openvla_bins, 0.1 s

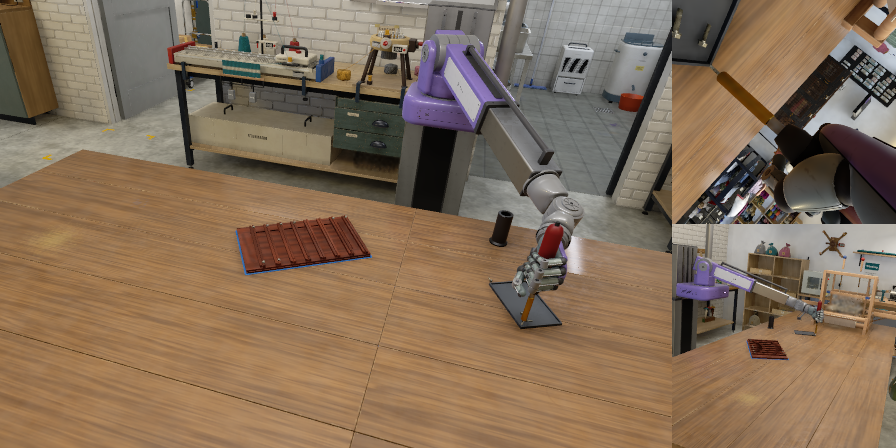R 338 109 869, -94 22 -26, 34 65 -68, 0, tips 36 64 102, 19 31 74, 5 29 74, -8 26 68, -20 28 66. Base. Camera 663, 5 -85 -52

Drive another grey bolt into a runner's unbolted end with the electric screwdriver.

128 128 128 128 128 128 0 128 128 128 128 128 128 128 128 128 128 128 128 128 128 128 128 128 128
